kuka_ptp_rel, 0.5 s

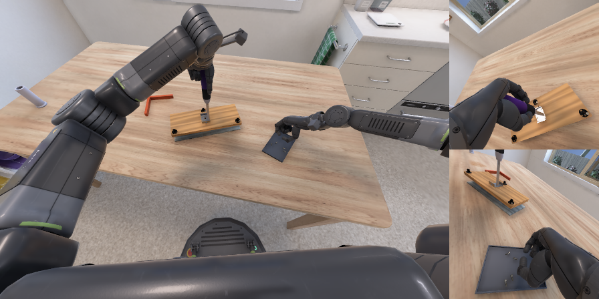R joints 97 66 -119 98 115 -25 -12, 482 -270 34, -13 28 -95, 87 49 2, 2, tips 17 35 106, 18 59 107, 6 43 74, -10 40 66, -22 39 60. L joints 85 11 -65 81 43 -101 72, 592 25 211, -6 -4 -100, -96 -28 7, 20, tips 16 -29 123, 23 -61 124, 6 -67 124, -11 -44 57, -22 -42 51. Torso joints 243. Base. Head -3 53. Camera 109 -7 557, 53 -3 -85, -6 -100 0

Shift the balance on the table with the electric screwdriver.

R: PTP_REL {A1 0.00, A2 -0.05, A3 0.00, A4 -0.05, A5 0.03, A6 -0.01, A7 -0.01}
R: GRIP(1.2)
L: PTP_REL {A1 -0.70, A2 1.31, A3 -0.13, A4 1.25, A5 0.96, A6 2.63, A7 -3.55}
L: GRIP(5.3)
